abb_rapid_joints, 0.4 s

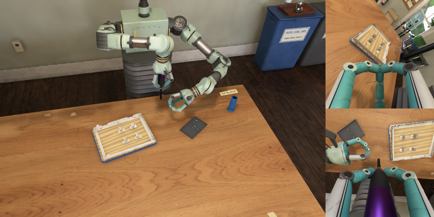R joints 115 7 -96 78 -104 116 -35, 499 13 301, 0 -3 -100, -40 -92 3, 24, tips 0 -22 144, 17 9 144, -17 9 144. L joints 52 44 -56 100 -83 55 -78, 521 58 143, 14 -91 -38, -14 -40 91, 0, tips 0 8 131, 7 -4 131, -6 -3 131. Torso joints 300. Base. Camera 1464 -190 1165, -67 15 -73, 20 98 2
T_ROB_R: MoveAbsJ [114.8,7.0,-96.0,78.1,-104.5,115.5,-34.8], vmax, fine, tool0;
T_ROB_R: g_MoveTo 23.8;
T_ROB_R: Set_thumb [0.0,-21.6,144.5];
T_ROB_R: Set_index [16.8,8.7,144.4];
T_ROB_R: Set_middle [-17.1,8.6,144.3];
T_ROB_L: MoveAbsJ [51.9,43.9,-55.9,99.8,-83.0,55.0,-78.0], vmax, fine, tool0;
T_ROB_L: g_MoveTo 0.0;
T_ROB_L: Set_thumb [0.0,8.3,131.4];
T_ROB_L: Set_index [7.2,-4.0,131.4];
T_ROB_L: Set_middle [-6.1,-3.4,131.0];
Set_torso [300.1];
Set_base [0.0,0.0,0.0];

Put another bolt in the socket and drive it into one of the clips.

T_ROB_R: MoveAbsJ [114.6,7.1,-96.0,78.5,-104.6,115.2,-34.4], vmax, fine, tool0;
T_ROB_R: g_MoveTo 9.0;
T_ROB_R: Set_thumb [2.0,3.3,130.4];
T_ROB_R: Set_index [-15.1,-12.3,116.4];
T_ROB_R: Set_middle [5.1,-5.9,128.3];
T_ROB_L: MoveAbsJ [40.4,37.6,-46.1,99.5,-75.9,51.1,-123.7], vmax, fine, tool0;
T_ROB_L: Set_thumb [0.0,6.8,130.5];
T_ROB_L: Set_index [4.1,-2.2,128.9];
T_ROB_L: Set_middle [-3.6,-1.8,129.5];
Set_base [0.0,-0.1,0.0];
